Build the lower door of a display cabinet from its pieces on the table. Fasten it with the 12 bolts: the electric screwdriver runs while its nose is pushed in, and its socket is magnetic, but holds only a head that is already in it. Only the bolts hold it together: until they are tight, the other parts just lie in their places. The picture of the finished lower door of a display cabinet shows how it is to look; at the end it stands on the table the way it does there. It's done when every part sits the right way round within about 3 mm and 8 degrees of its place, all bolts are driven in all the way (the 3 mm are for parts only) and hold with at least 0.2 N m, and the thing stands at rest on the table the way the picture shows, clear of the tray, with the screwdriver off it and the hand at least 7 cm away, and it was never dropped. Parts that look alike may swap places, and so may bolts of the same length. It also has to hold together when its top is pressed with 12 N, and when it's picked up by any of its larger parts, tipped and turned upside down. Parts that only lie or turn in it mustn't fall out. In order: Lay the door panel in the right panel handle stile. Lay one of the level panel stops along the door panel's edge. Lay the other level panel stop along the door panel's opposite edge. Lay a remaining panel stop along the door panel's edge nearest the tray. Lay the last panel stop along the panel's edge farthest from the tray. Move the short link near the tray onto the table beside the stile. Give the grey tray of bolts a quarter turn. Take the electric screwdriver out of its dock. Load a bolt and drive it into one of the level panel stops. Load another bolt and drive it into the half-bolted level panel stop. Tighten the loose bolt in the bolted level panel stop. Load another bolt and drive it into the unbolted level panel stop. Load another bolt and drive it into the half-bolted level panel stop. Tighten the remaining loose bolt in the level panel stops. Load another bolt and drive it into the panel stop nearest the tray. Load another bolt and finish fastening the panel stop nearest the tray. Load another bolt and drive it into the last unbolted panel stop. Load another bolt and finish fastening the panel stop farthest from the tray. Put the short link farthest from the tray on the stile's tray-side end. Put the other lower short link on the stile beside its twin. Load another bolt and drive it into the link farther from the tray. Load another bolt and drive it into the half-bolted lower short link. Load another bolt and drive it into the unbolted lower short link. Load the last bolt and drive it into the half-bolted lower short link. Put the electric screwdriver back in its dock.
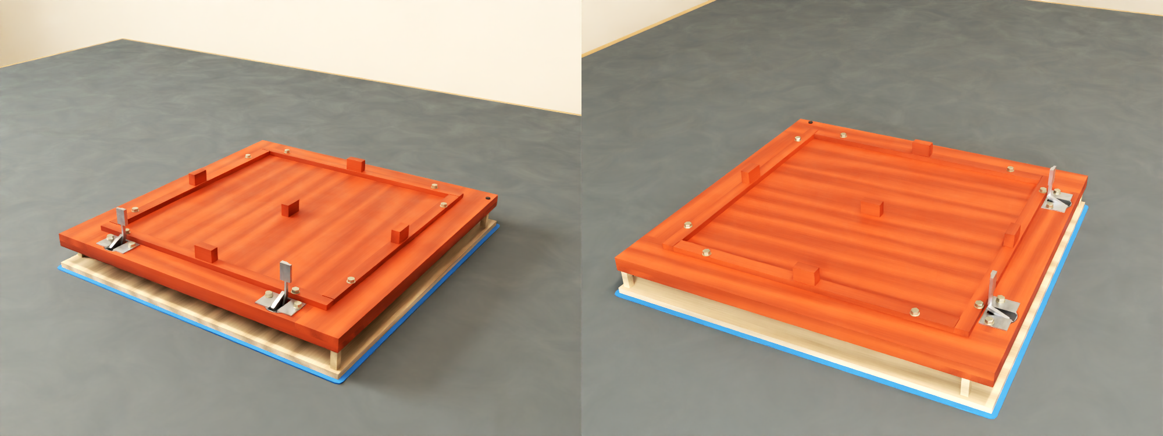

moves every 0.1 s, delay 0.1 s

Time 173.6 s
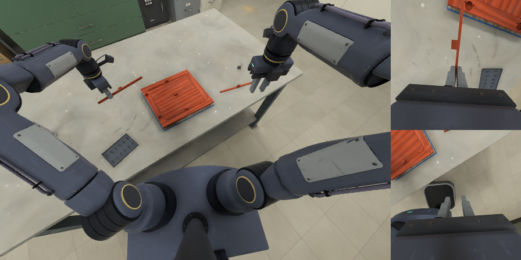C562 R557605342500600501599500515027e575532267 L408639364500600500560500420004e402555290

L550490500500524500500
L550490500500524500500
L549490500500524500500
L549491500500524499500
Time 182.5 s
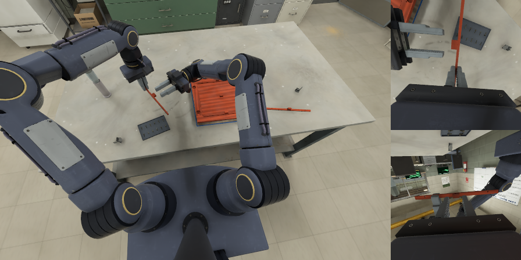C563 R458627357423500436564500423032e539582340 L445629366500600499422499437004e408557297

R491499492
R497499496
hold
R501499499500500500468
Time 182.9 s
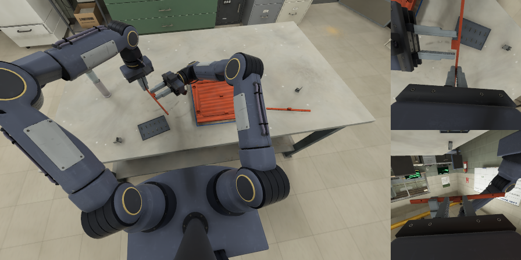C563 R455627355423500436564500423032e538582340 L445629366500600499422499437004e408557297

hold
hold
hold
hold
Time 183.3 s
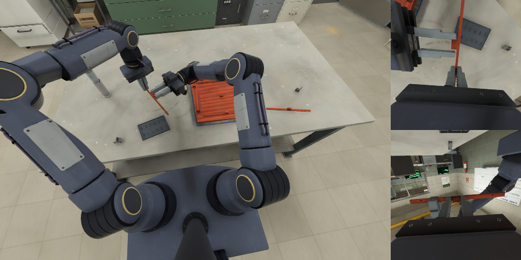C563 R455627355423500436564500423017e538582340 L444629366500600499423499437004e408557297

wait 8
L501500498500500500519
hold
hold
hold
hold
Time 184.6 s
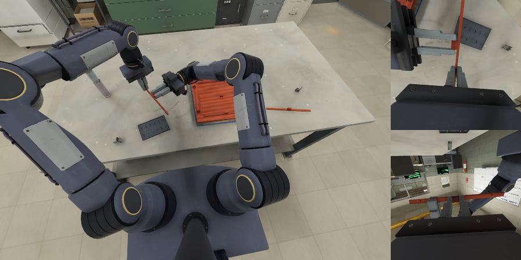C563 R455627355423500436564500423017e538582340 L445629365500600499423499437018e408557297

hold
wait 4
L501495499
L501485499
R500500498502500498500 L500475498500498500500
